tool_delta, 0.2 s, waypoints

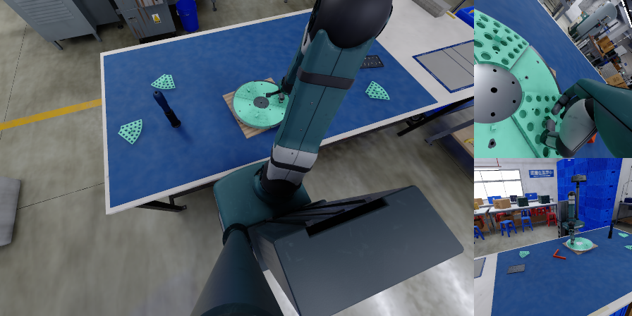R 221 646 580, 14 99 0, 5 -1 100, 4, tips 18 33 107, 18 61 108, 6 44 73. Base. Camera 676, 0 93 36, 100 0 0

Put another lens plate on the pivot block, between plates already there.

R500500499500500500501t500500500i500500500m500500501
